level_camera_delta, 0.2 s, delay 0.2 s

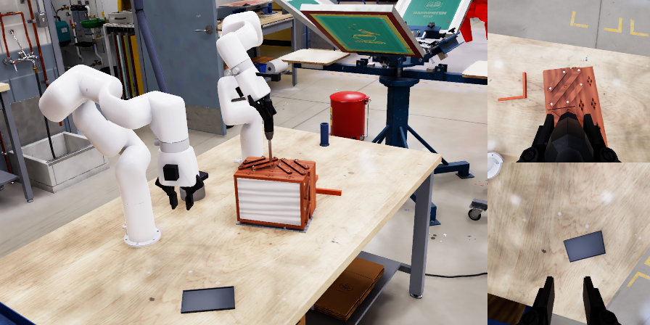R -209 617 1229, 0 100 0, 97 0 -23, 34. L 43 513 1642, 45 86 -23, -46 0 -89, 34. Camera 907, -3 39 92, 100 7 0

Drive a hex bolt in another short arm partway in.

L501500499500500500466
